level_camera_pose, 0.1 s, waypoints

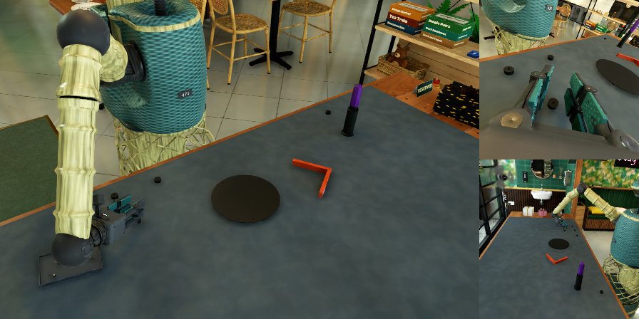R -273 768 766, 33 33 88, 93 1 -36, 32. Camera 830, 2 61 79, 100 -3 0
R432692441533533588593501464032

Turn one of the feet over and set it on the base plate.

R432696441539528588591500459033
